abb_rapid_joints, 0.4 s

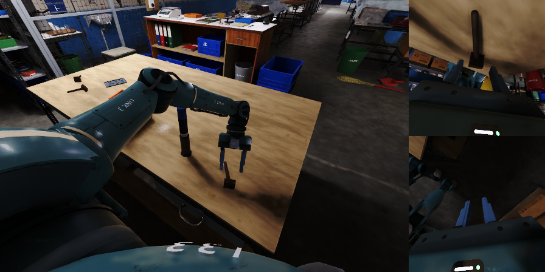R joints 129 65 -125 114 -75 85 -6, 401 -310 256, 0 0 -100, 77 -64 0, 24. L joints 86 26 -119 59 -48 85 46, 466 180 66, -52 -24 -82, 40 -92 1, 60. Torso joints 387. Base. Head 34 42. Camera 98 47 561, 61 42 -67, 56 -83 0
T_ROB_R: MoveAbsJ [129.3,64.7,-125.2,114.0,-75.1,84.9,-6.4], vmax, fine, tool0;
T_ROB_R: g_MoveTo 24.2;
T_ROB_L: MoveAbsJ [86.2,26.0,-119.2,59.4,-48.0,84.7,46.0], vmax, fine, tool0;
T_ROB_L: g_MoveTo 59.6;
Set_torso [386.8];
Set_base [0.0,0.0,0.0];
Set_head [34.3,42.1];

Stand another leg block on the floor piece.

T_ROB_L: MoveAbsJ [85.9,26.0,-119.3,59.9,-48.2,84.1,46.3], vmax, fine, tool0;
Set_base [0.1,0.0,0.0];
